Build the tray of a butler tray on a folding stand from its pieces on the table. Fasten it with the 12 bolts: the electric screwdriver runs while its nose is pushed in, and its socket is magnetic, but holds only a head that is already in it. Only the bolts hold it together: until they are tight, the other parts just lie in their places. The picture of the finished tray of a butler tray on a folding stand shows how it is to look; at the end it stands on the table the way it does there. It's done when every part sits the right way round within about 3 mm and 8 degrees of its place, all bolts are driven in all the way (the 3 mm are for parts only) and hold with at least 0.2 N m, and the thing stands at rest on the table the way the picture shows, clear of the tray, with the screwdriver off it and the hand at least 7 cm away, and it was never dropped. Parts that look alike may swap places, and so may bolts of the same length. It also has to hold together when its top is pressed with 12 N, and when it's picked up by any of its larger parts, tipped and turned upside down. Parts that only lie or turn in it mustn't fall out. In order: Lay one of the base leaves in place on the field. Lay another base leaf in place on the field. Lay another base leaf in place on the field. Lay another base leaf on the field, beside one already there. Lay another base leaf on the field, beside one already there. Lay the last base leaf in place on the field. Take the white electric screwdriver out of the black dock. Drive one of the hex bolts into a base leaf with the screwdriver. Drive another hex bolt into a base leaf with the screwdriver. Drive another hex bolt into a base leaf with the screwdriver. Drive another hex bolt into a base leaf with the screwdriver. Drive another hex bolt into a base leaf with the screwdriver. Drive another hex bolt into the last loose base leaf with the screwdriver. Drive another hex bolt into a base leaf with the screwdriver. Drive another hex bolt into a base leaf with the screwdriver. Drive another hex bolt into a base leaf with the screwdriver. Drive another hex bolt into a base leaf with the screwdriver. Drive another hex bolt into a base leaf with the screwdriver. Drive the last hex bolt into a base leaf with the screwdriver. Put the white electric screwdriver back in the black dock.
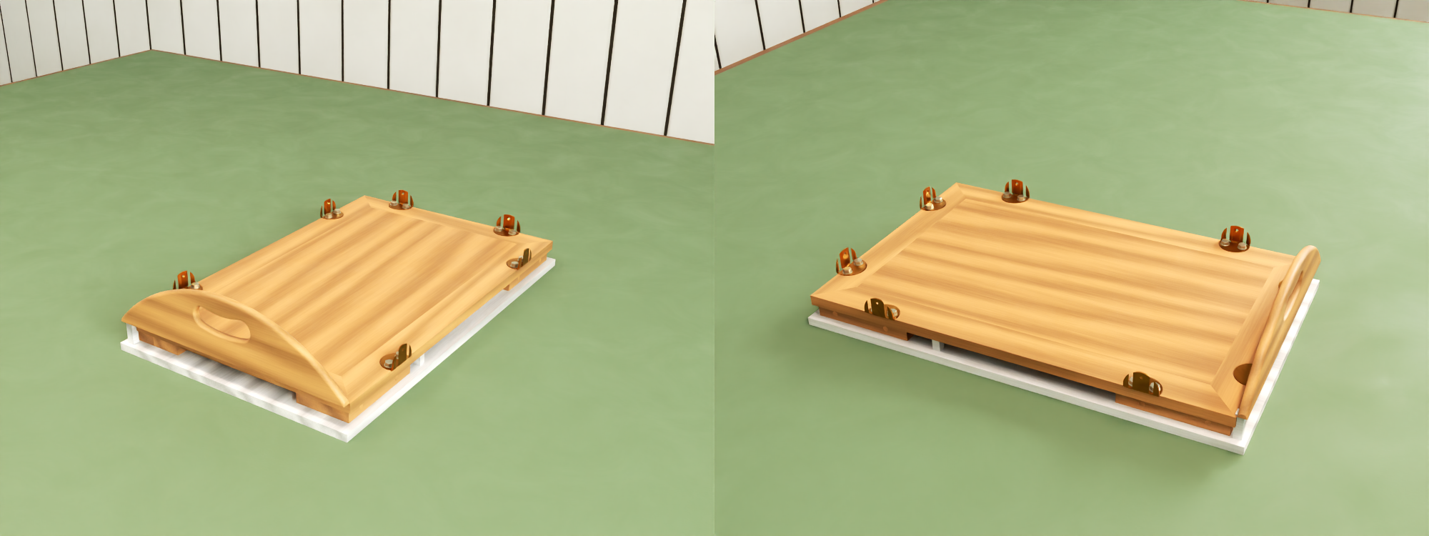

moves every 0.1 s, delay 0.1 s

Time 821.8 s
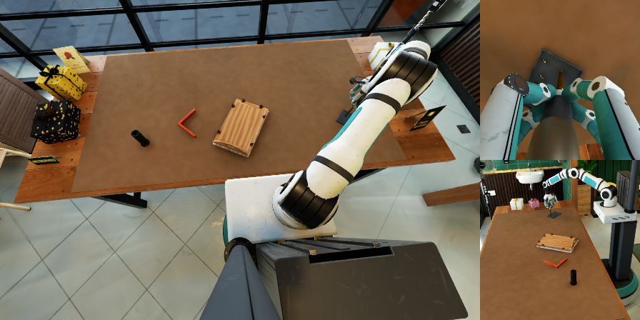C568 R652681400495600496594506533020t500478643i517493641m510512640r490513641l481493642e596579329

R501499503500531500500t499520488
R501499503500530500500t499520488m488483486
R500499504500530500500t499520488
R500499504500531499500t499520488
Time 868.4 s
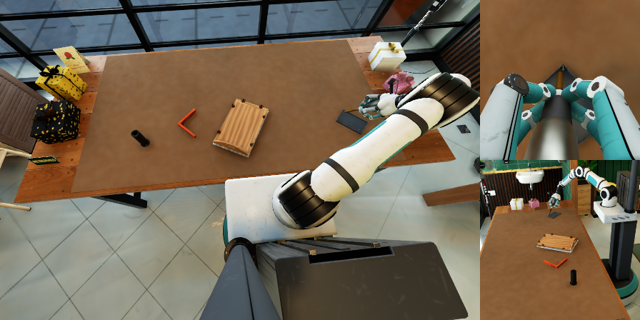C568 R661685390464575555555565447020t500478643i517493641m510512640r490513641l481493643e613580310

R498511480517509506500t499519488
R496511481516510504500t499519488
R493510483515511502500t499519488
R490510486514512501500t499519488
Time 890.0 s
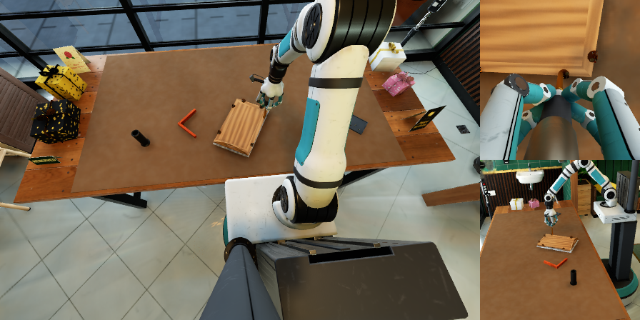C568 R536677395494600497597506525020t500479643i517494641m509512640r490513641l481493642e543544322

R501505499t499519488
R501504499t499519488
Rt499519488
Rt499519488
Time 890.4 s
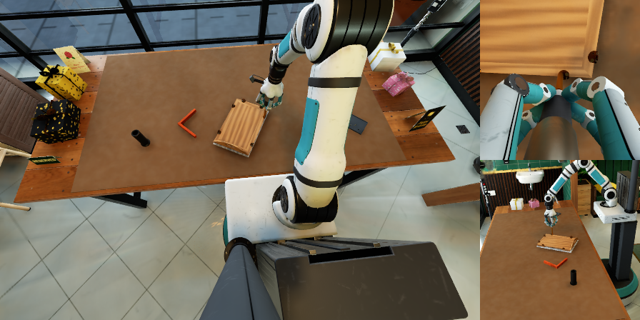C568 R536677395494600497597506525020t500479643i517494641m509512640r490513641l481493642e543545322

Rt499519488
R500504498t499519488
Rt499519488
Rt499519488
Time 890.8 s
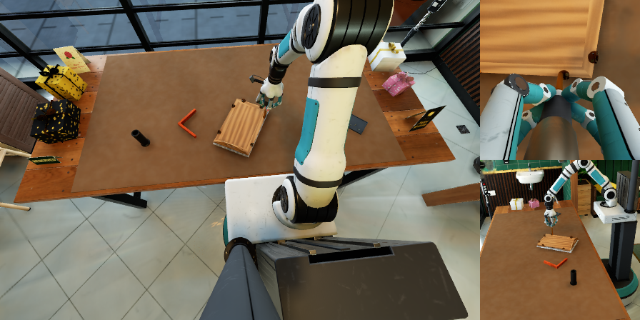C568 R536677395494600497597506525020t500479643i517494641m509512640r490513641l481493642e543545322

R500505498t499519488
Rt499519488
R501504498t499519488i477505484
R501504499t499519488
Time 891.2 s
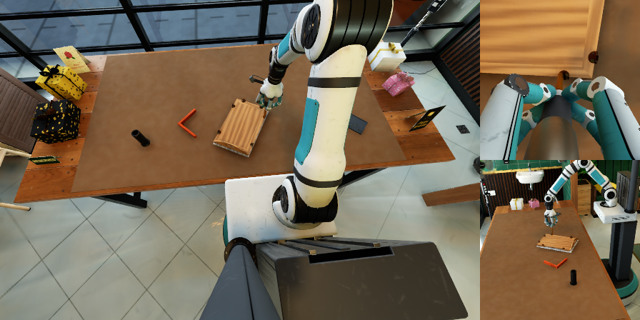C568 R536677395494600497597506525020t500479643i517494641m509512640r490513641l481493642e543545323

Rt499519488
R501504499t499519488
Rt499519488
Rt499519488
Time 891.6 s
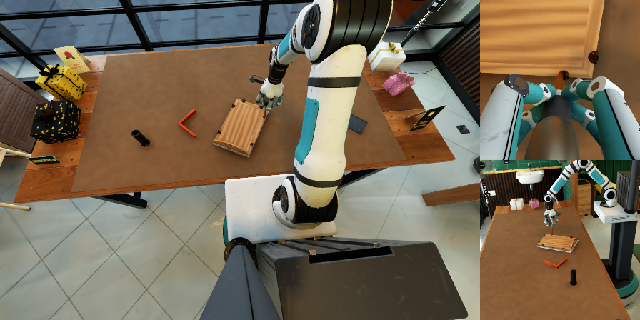C568 R536677395494600497597506525020t500479643i517493641m509512640r490513641l481493642e543545323

Rt499519488
R501504498t499519488
Rt499519488
Rt499519488
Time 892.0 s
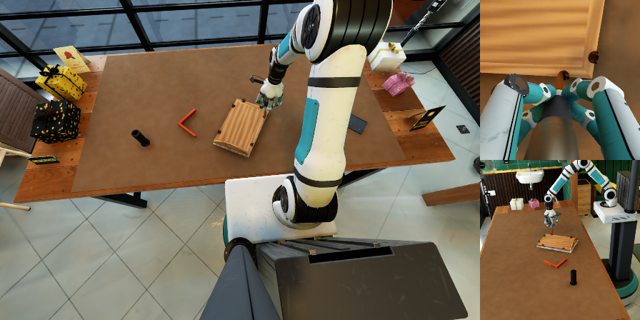C568 R536678395494600497597506525020t500479643i517493641m509512640r490513641l481493642e543545323

R500504498t499519488
Rt499519488
Rt499519488
R500504499t499519488
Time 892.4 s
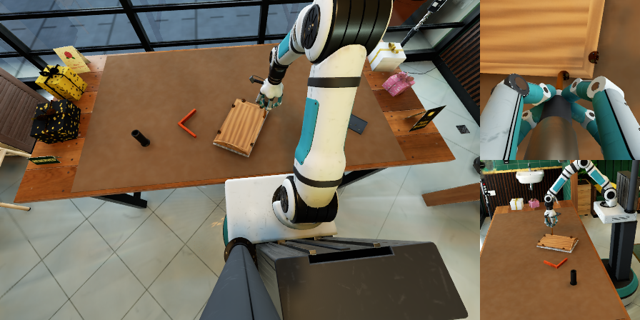C568 R536678395494600497597506525020t500479643i517493641m509512640r490513641l481493642e543545323

Rt499519488i477506484
R501501500t499519488r508481487l526501483
R501497499t499519488i478508484
R501497499t499519488
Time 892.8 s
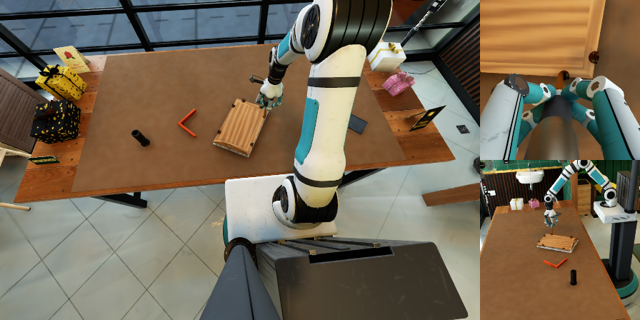C568 R536677395494600496597506525020t500478643i517493641m510512640r490513641l481494642e543545322

R501499499t499519488
Rt499519488
Rt499519488m487484485
Rt499519488l526502483
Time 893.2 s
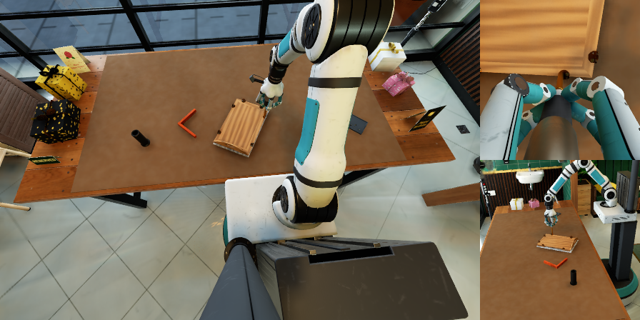C568 R536677395494600497597506525020t500478643i517493641m510512640r490513641l481494642e543545322

Rt499519488
Rt499519488
Rt499519488
Rt499519488
